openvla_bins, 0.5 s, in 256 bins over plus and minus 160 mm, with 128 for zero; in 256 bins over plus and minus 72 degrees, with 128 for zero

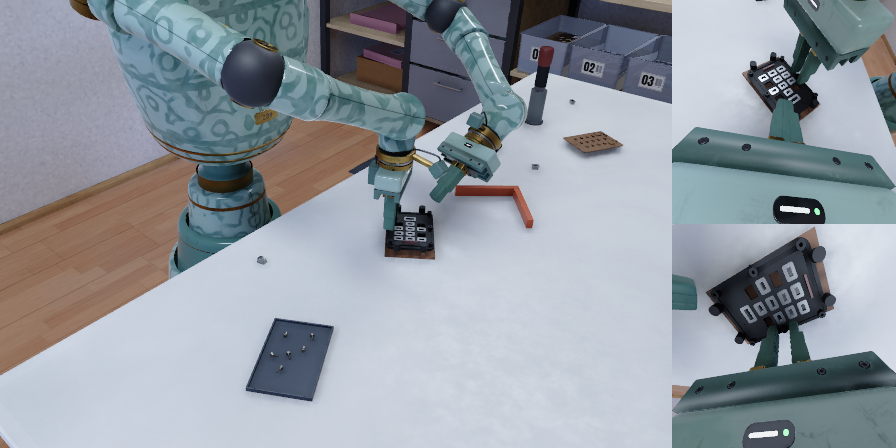R 103 -8 1188, -1 83 56, -30 53 -79, 16. L 194 -56 1205, -64 76 -9, -62 -43 66, 0. Base. Camera 1446, 0 -83 -55

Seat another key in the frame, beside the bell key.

129 132 130 128 128 128 37 128 128 128 128 128 128 0 128 128 128
